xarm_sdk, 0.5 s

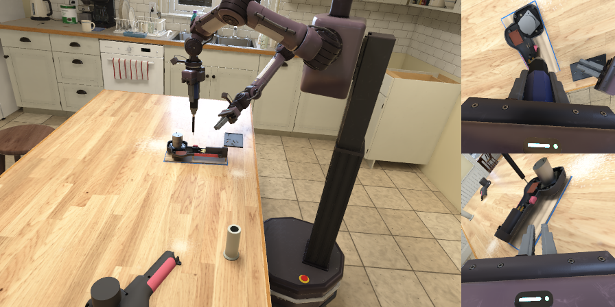R 490 16 91, 24 88 -41, 77 -43 -48, 10. L 547 164 268, -7 0 -100, -9 -100 1, 32. Base. Camera -20 1324 725, 27 -83 -48, -93 -36 9
right.set_servo_cartesian([489.7, 16.1, 90.6, -130.7, -51.2, 18.4])
right.set_gripper_position(76)
left.set_servo_cartesian([547.3, 163.6, 267.9, 179.7, 3.7, -4.9])
left.set_gripper_position(248)
base.move(0.0, 0.0, 0.0)

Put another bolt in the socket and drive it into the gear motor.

right.set_servo_cartesian([481.9, -19.0, 82.5, -138.3, -10.0, -4.2])
left.set_servo_cartesian([581.0, 219.3, 230.7, 179.8, 3.6, -5.0])
left.set_gripper_position(0)
base.move(0.0, 0.1, 0.0)
